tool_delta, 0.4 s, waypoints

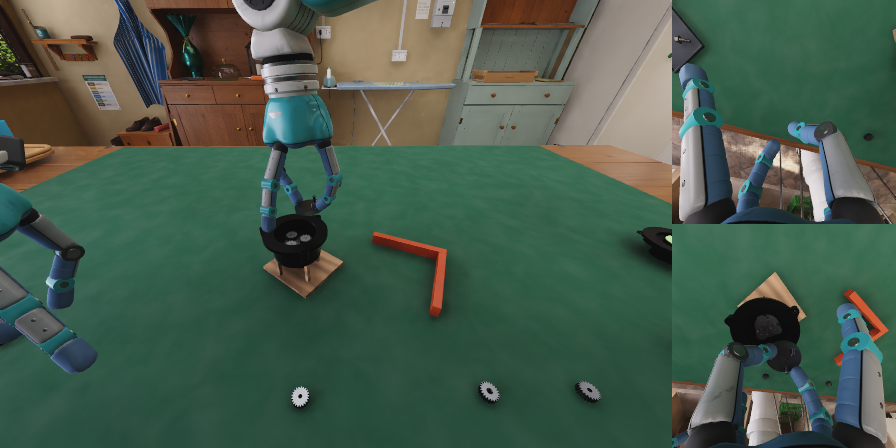R -38 161 289, 8 99 -11, 85 -12 -50, 26, tips 0 -19 122, 76 0 122, 0 20 122, -76 0 121. L -253 174 120, 0 100 0, 45 0 89, 17, tips 0 15 123, 93 0 111, 0 -15 123, -95 0 110. Base. Head -3 35. Camera 299, 0 58 82, 100 0 0

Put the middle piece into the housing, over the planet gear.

R490475534500501490486t500518490i500500500m500474485r500500500 L500500501t500500500i503500497m500500500r498500498 B500500500 E500500
